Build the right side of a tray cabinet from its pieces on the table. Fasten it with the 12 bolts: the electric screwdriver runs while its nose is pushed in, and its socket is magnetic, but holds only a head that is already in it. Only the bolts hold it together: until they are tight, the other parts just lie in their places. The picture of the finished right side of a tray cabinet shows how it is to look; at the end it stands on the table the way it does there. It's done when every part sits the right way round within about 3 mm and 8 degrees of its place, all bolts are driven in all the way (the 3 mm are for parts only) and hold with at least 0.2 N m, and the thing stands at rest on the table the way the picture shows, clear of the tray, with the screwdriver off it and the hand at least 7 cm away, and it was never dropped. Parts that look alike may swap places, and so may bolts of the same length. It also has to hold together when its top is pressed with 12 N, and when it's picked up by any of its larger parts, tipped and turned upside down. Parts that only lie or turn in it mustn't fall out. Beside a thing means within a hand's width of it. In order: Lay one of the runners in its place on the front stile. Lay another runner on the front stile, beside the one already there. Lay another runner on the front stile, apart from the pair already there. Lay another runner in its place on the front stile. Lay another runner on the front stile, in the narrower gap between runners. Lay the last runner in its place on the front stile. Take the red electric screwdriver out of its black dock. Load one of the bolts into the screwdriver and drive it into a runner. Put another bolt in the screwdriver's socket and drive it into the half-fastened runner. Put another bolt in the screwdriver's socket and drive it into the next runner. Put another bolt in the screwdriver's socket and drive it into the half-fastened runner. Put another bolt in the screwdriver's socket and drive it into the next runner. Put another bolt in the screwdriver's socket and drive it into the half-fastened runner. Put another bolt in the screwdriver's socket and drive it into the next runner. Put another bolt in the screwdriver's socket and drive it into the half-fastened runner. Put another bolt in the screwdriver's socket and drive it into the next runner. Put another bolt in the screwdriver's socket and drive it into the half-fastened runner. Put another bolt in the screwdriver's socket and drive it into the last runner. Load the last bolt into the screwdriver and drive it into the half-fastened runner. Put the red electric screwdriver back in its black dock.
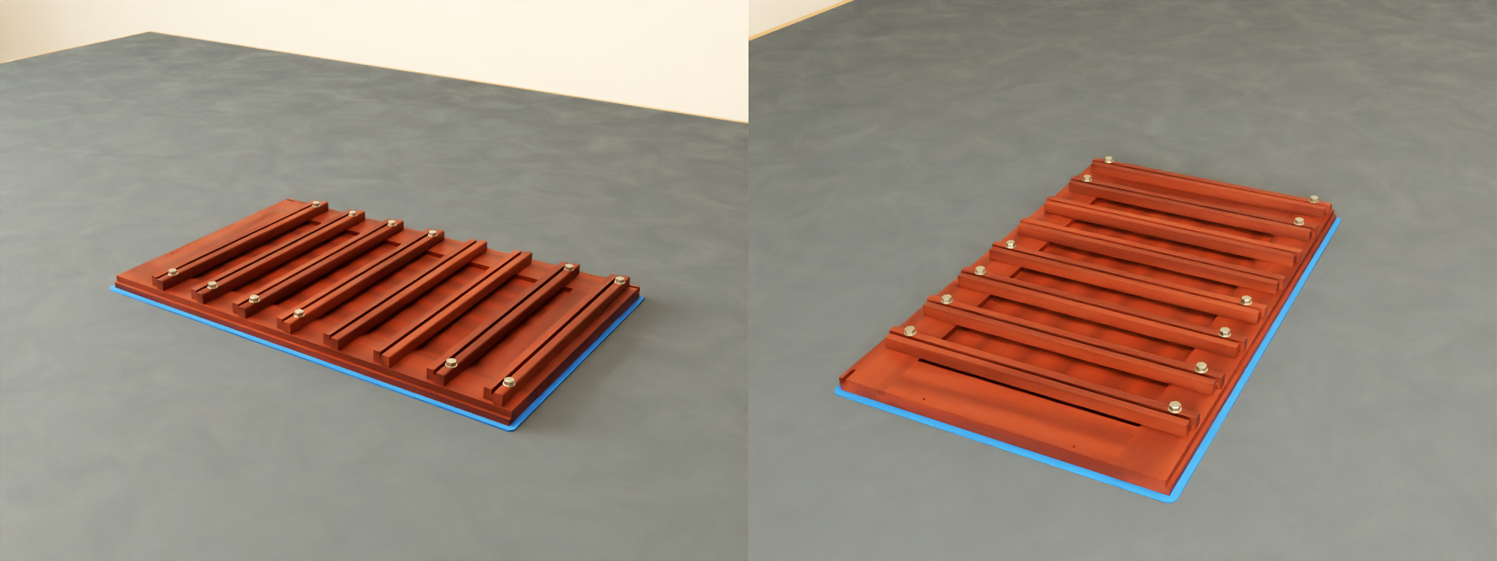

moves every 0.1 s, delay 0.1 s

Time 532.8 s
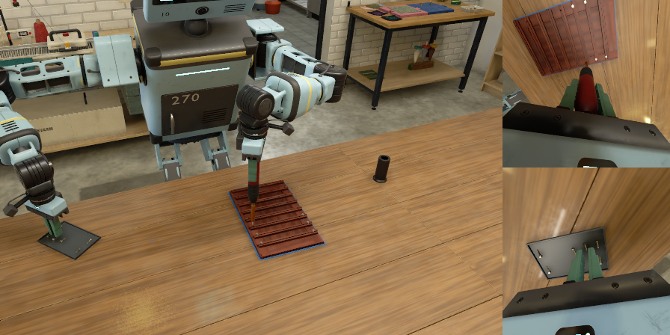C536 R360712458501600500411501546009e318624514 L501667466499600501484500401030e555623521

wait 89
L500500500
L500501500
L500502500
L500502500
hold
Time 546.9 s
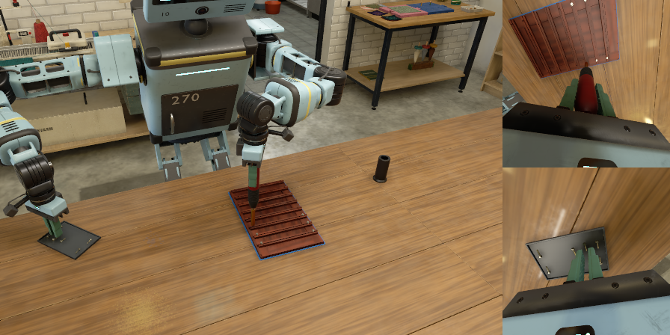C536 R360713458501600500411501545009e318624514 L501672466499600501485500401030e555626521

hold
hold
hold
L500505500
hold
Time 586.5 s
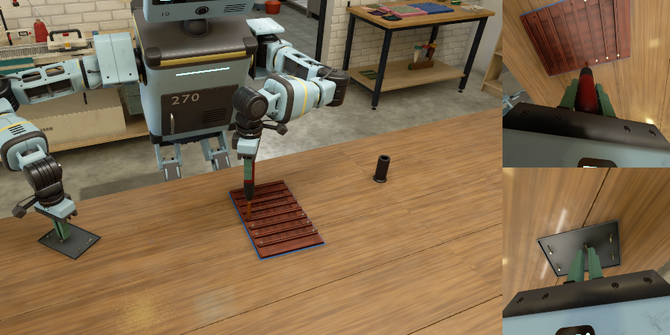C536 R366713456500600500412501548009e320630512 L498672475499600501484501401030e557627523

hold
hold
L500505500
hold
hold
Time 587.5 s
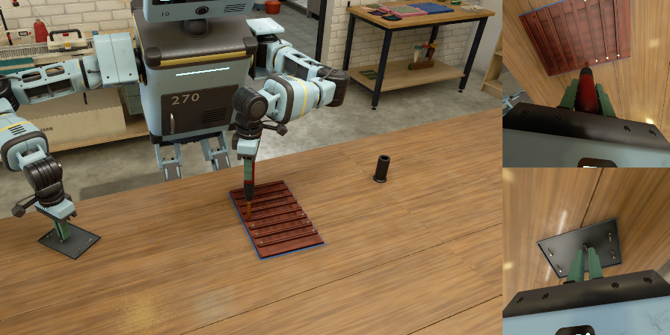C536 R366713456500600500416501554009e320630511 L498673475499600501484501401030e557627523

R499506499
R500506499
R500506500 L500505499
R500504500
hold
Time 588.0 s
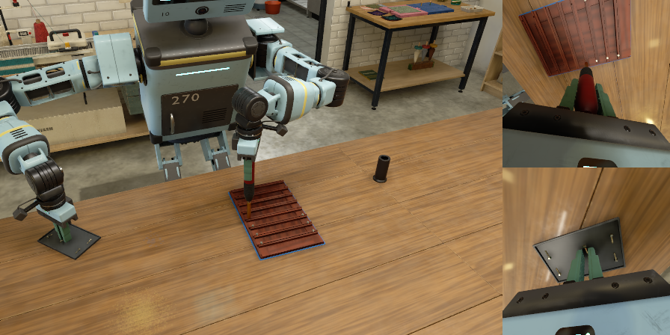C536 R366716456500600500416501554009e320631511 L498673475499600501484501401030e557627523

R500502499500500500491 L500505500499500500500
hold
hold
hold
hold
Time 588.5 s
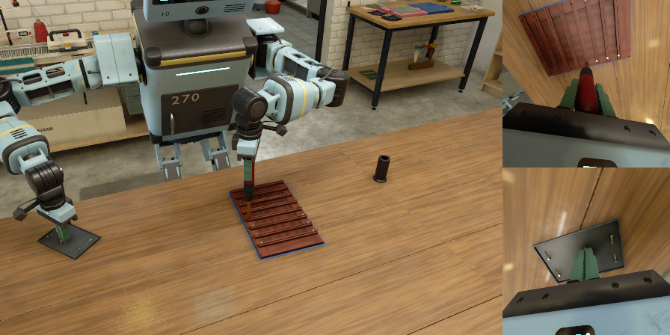C536 R366716456500600500416501554002e320631511 L498673475499600501484501401030e557627523

hold
L500505499
hold
hold
hold
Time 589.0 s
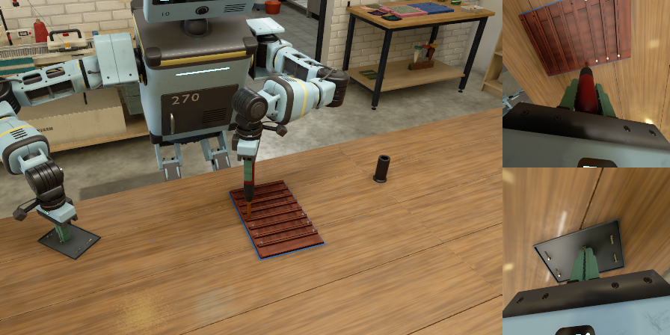C536 R366716456500600499416501554002e320631511 L498673475499600501485501401030e557627523

L500505499
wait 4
R500500500
R500497500
R501492500
R503487500500499500500
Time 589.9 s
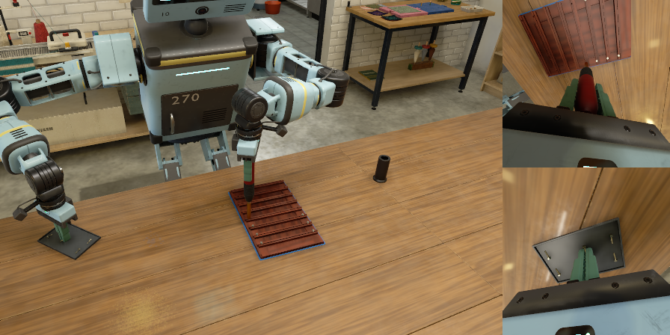C536 R366715456501600500416501554002e320631511 L498673475499600501484501401030e557627523

R507485502500496500500
R515485505500491499500
R526488509500486497500
R537494512501481496500
R544498515501477496500
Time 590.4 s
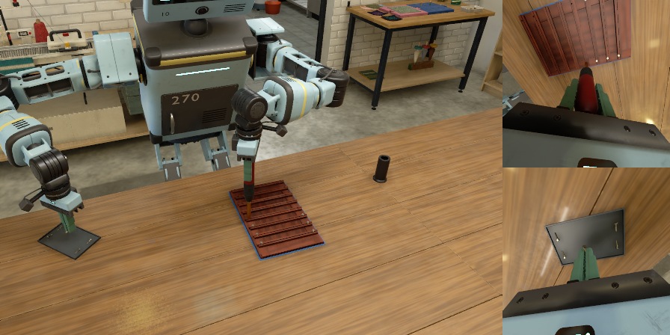C536 R373708459503600499409503542002e320630511 L498673475499600501484501401030e557627523

R548500517500475496500
R549500519499474495500
R550500519499474495500
R550500518499474495500
R550500517499474495500e524528481
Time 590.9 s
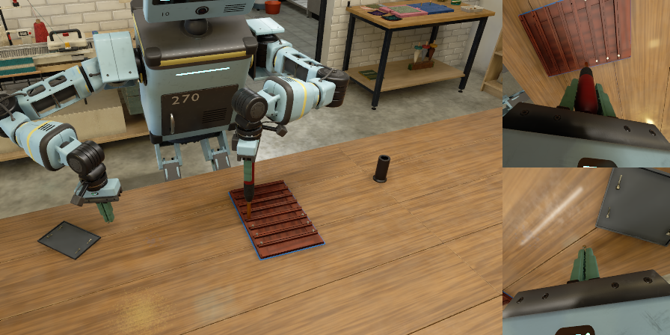C536 R400707468511599502401511496002e327644504 L498673475499600501484501401030e557627523

R549500518498474495500
R550500519497473494500
R550501519497474494500
R550501518497474494500
R550501518496474494500
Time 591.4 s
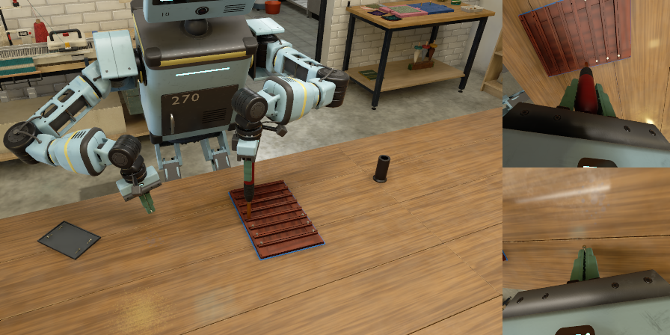C536 R427707478519598505417518447002e343660494 L498673475499600501484501401030e557628523

R550501518495474494500
R550500518495475494500
R549500518495475494500
R549500518495475493500
R549501518494475493500
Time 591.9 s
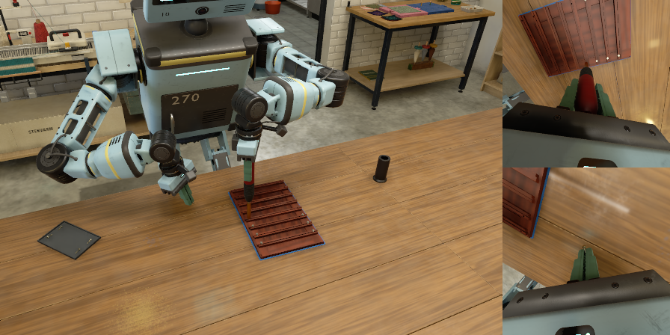C536 R455707488526596507455519413002e366671486 L498673475499600501484501401030e557628523

R550501519493475493500
R550499518493475493500e544501493
R548499517493476493500
R546501517494477493500
R539503515494481494500
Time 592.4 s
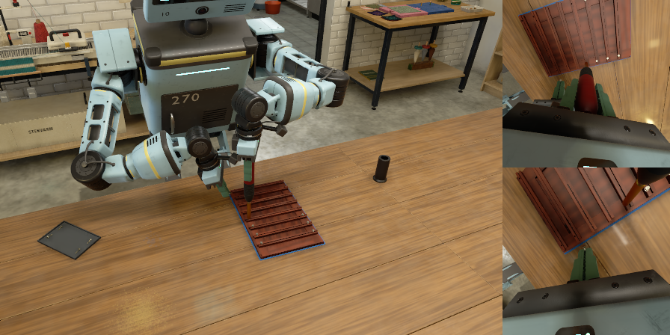C536 R483707497534593509503509400002e390674482 L498673475499600501484501401030e557627523

R529505510495486495500
R519509506497490496500
R510510503499495498500
R503509500
R500507499500500500500
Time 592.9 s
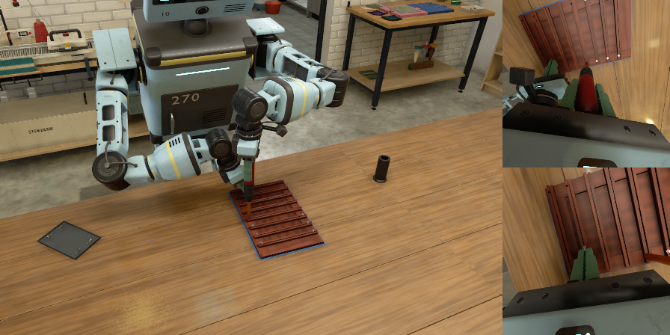C536 R497711503539592511528500404002e402675483 L498673475499600501484501401030e557627523

R500505500
hold
hold
hold
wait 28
L500499500
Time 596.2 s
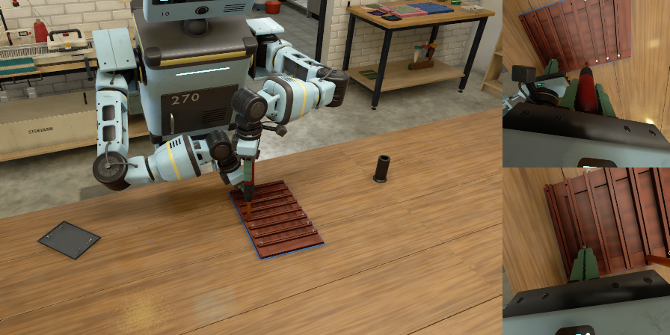C536 R498712503539591511528500404002e402675483 L498673475500600501484501401030e557627523

L500487500
R500503500 L499484500
R500499500 L500489500
R500494500 L500497500
R500490500 L500498500
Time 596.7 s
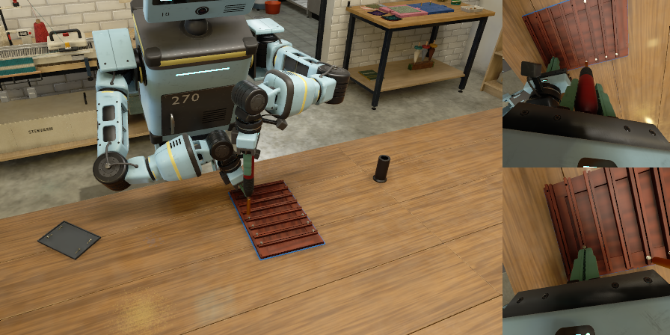C536 R498711503539592511528500404002e402675483 L497669475499600500484500401030e557625523

R495489498 L500497500
R488490494 L500496501
R480490490 L500496502500500502500
R472492487 L499497505499501504500
R466494484 L498499509498501507500
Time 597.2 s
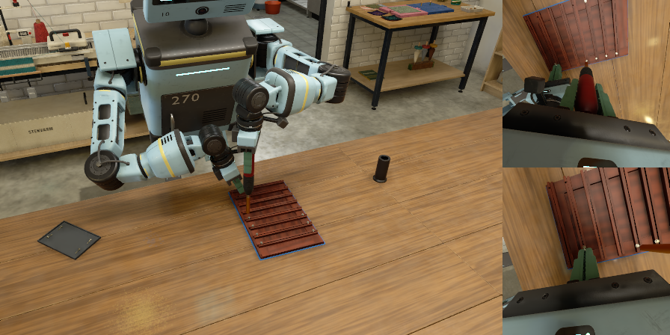C536 R491705499539591511528500404002e397672481 L497667475497600500484500401030e558625523

R461496482 L497500512497502511500
R458496480 L497502515496502513500
R457496480 L497503517495502515500
R461497482 L497503517495502515500
R468497485 L497504517495502515500
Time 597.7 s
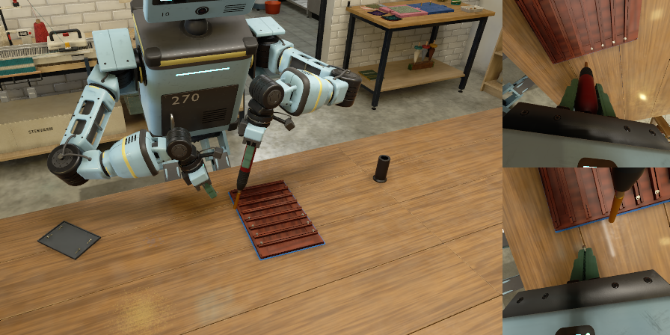C536 R469703489539591511528500404002e374667480 L496668483474596493482488402030e568632532

R476498489 L497503517495503515500
R483499492 L497502517494503516500
R491499496 L495501516494502515500
R497500499 L493500513496501512500
R499500500 L492498509497501509500
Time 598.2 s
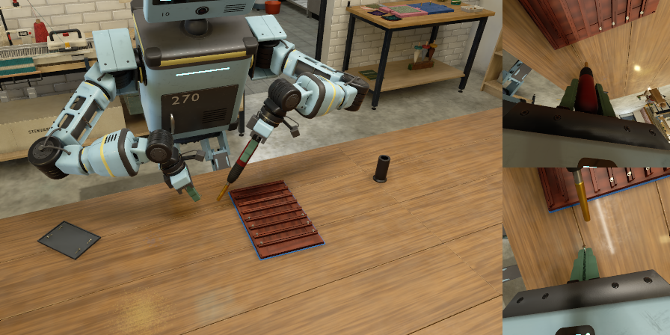C536 R459702485539592511528500404002e361663483 L494670492447584485484473405030e579642547

L491497505498501507500
L491497502499501504500
L492497499
L495498499499500501500
L498499499
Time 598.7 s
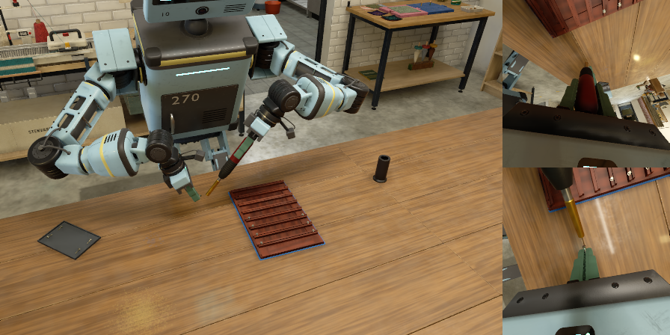C536 R458702485539592511528500404002e361663483 L489668494440579484485470406030e580646549

L500499500
hold
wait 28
R503503501
R507506502
R508507503
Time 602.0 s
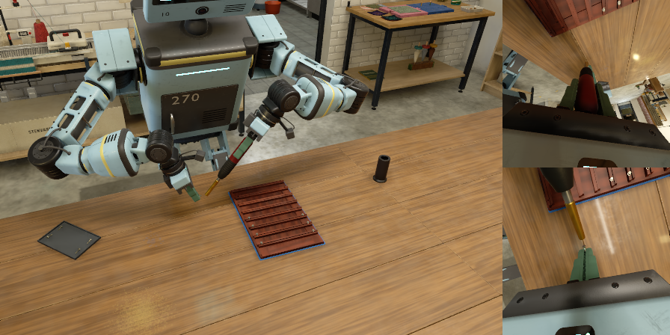C536 R459702485539592511528500404002e361663483 L489668494440578484485469406030e580646549

R507504503
R506500502
R505498502
R502497501
R500496500
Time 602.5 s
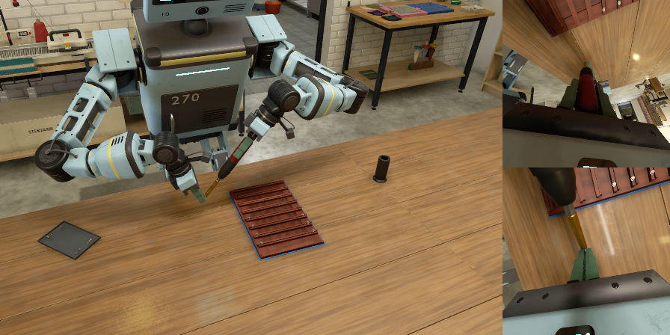C536 R463704486539592511528500404002e365665482 L489668493440578484485469406030e580646549

R499496500501500496500
R499496500503500489500
R500498501505500485500
R501499501505500484500 L499500500
R503500501505500483500
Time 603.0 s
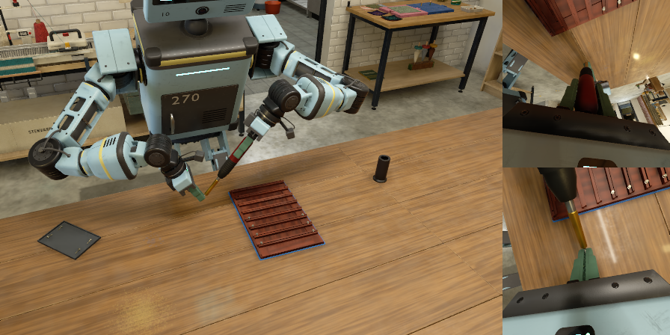C536 R462702486550585515528500404002e359666486 L489668494440578484485469406030e580646549

R504501501505500483500
R503501501503500488500 L499501500494508498500
R502500500501500494500 L499501500484520495500
R502499500 L499500500478528494500
L500500500477530494500
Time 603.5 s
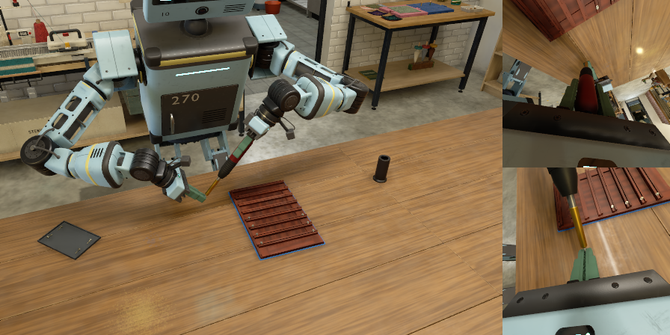C536 R464703487569570520528499404002e350667492 L489668494440579484471460413030e580646549

L499500500491512498500
L499500499512484504500
L499500499526466508500
L499500500530459510500
L499500500531458510500e501497501
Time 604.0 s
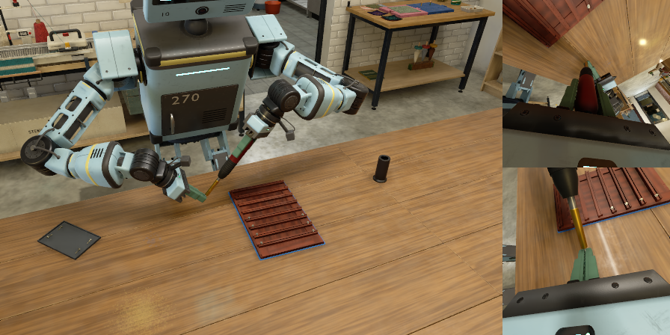C536 R464703487569570520528499404001e350668492 L489668493440579484472461412030e580646549

L500499500530459510500
hold
L499500500495507499500
L499500500481526495500
L499500500477530494500
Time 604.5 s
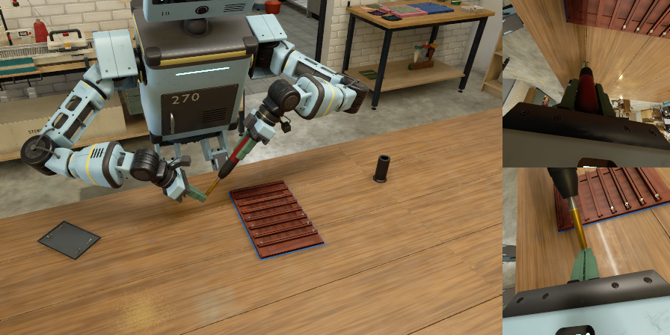C536 R464703487569570520528499404001e351667493 L489668494440578484518493402030e580646549

L500499500483522495500
L500499500492510498500
hold
hold
hold
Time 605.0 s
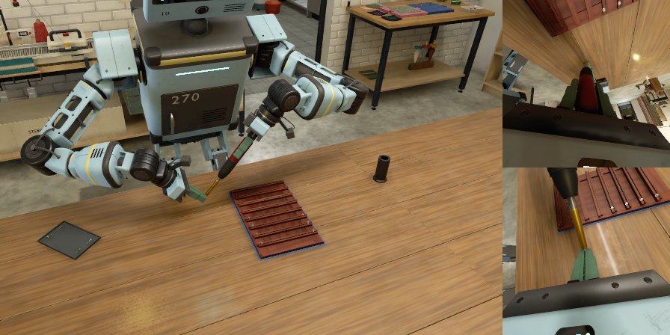C536 R464703487569570520528499404001e351667493 L489668494440578484485469406030e580646549

hold
hold
hold
hold
hold
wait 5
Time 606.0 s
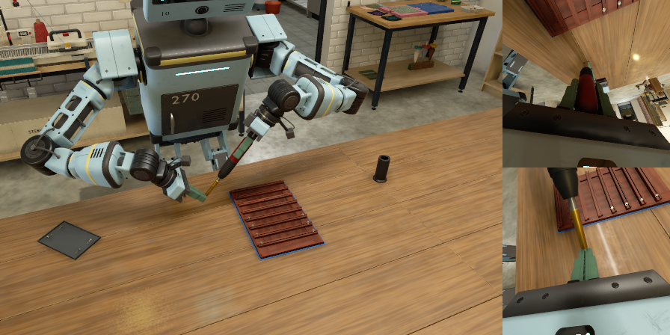C536 R464703487569570520528499404001e351667493 L489668494440578484485469406030e580646549

hold
hold
hold
hold
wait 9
R500501500500500500515
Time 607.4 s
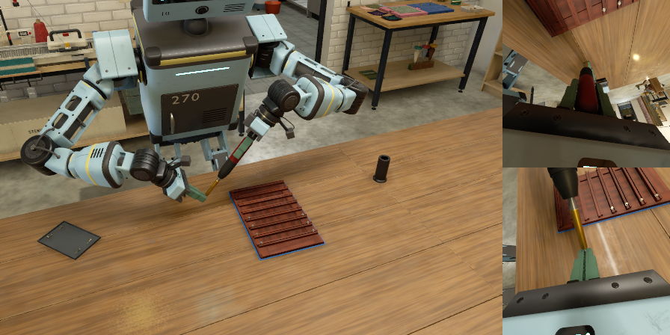C536 R464703487569570520528499404002e351667493 L489668494440578484485469406030e580646549

R500501500500500500512
hold
hold
R499499500
R498497500 L502499501
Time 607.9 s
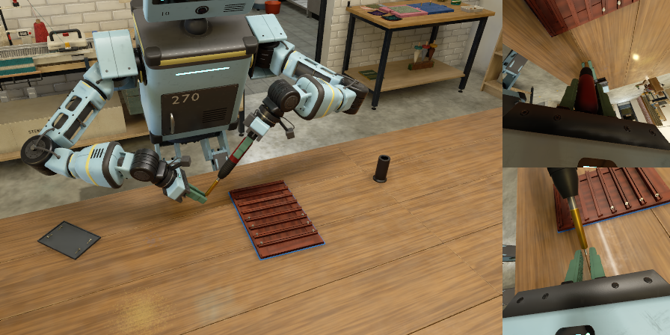C536 R464703487569570520528499404014e351667493 L489668493440578484485469406030e580646549

R495495499 L505499502
R492493497499499501500 L508498502500500500500
R485493494498498502496 L512498502501500498500
R476495490495496503500 L518497501502500496500
R467498486492493506500 L523496499502499494500
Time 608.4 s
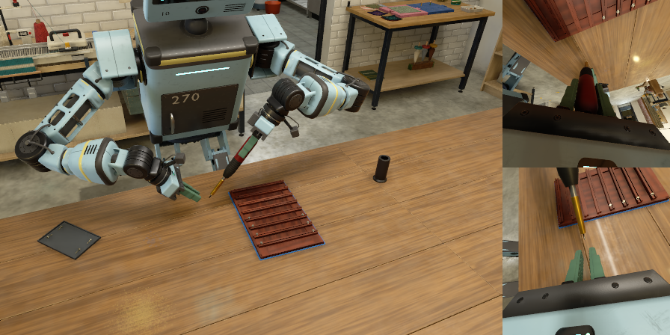C536 R458700485567572519530498405009e347664493 L494668494442580484485471406030e581646551

R459501482490491509500 L528496497503498491500
R453504479489489511500e479473503 L532496496505498488500
R450506477488487512500 L533495495506498486500e502479494
R449506476488487513500 L534494494505498485500
R448506477489486513500 L536493493505498485500
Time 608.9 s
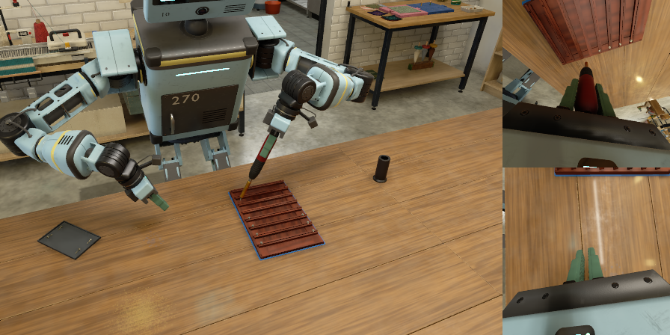C536 R433702474548586515550486415009e336651495 L510666492461592490482482403030e583638551

R448505477489486513500 L536493493505498485500
R449505476490486513500 L536494494505498485500
R449506476491485514500 L534495494505497485500
R448506476492485515500 L530499494504498487500
R450506478493485514500 L523503495503499490500
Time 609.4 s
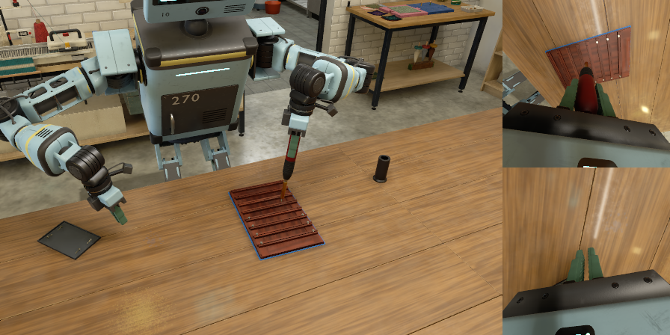C536 R404705462521597507575488435009e329642500 L530663488489599498483496401030e583629548

R455507480494486512500 L516506497502499493500
R463510483495489511500 L509506498501499496500
R473512488497492508500 L504506500
R483511493498495505500 L501505500
R493509497
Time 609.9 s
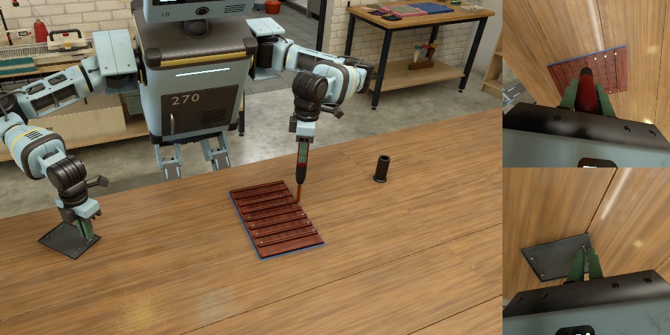C536 R384710453501600501588499453009e326639502 L536667487499600500485500401030e582628547

R498507499
hold
hold
hold
hold
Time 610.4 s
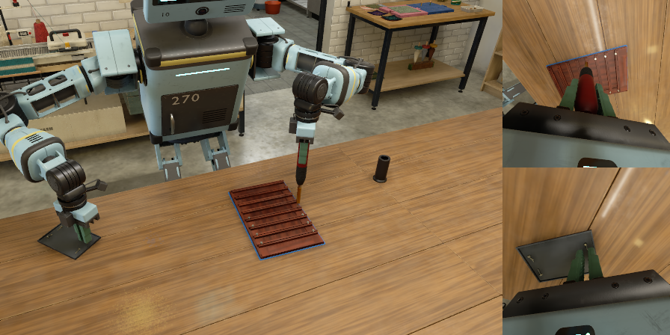C536 R383712452500600500589500454009e326640502 L536667487499600500485500401030e582629547

hold
hold
hold
L500499500500500499500
hold
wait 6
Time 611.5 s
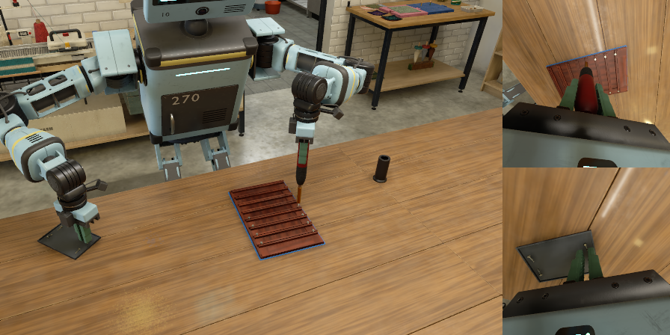C536 R383712452500600500589500453009e326640502 L536667487499600500485500401030e582628547

hold
hold
hold
hold
hold
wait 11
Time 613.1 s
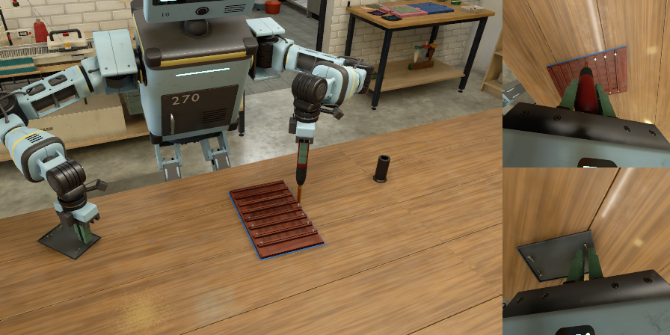C536 R383712452500600500589500453009e326640502 L536667487499600500485500401030e582628547

hold
hold
hold
hold
hold
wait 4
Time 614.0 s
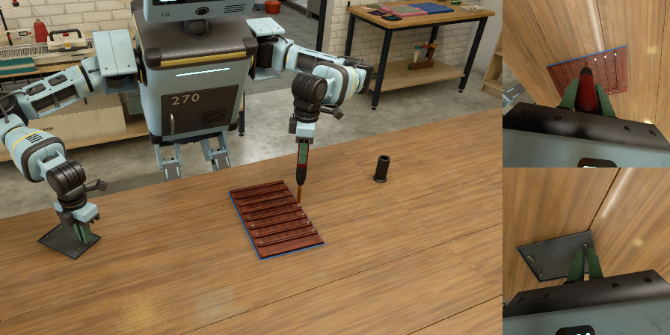C536 R383712452500600500589500453009e326640502 L536667487499600500485500401030e582628547

hold
hold
hold
hold
hold
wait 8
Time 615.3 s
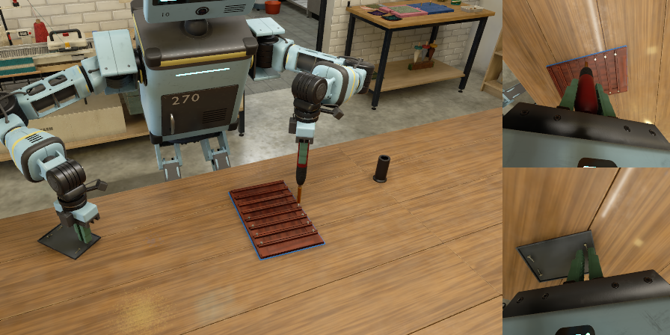C536 R383712452500600500589500453009e326640502 L536667487499600500485500401030e582628547

hold
hold
hold
hold
hold
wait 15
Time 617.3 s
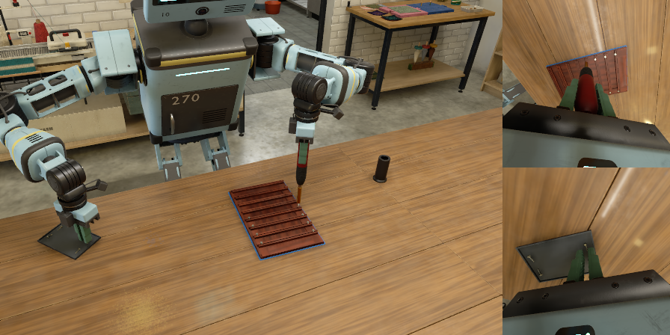C536 R383712452500600500589500453009e326640502 L536667487499600500485500401030e582628547

hold
hold
hold
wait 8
L500499501
L499500502
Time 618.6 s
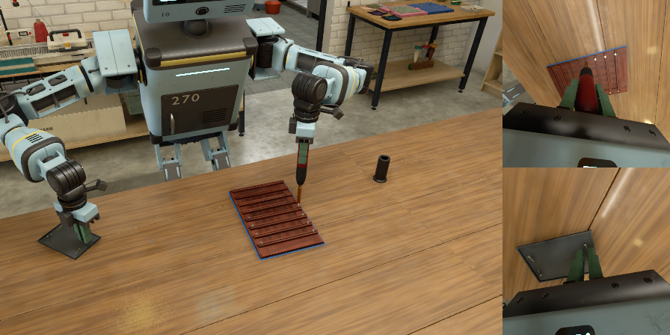C536 R383712452500600500589500453009e326640502 L536667487499600500485500401030e582628547

L499501502
L500501501
L500501500
L500502500
hold
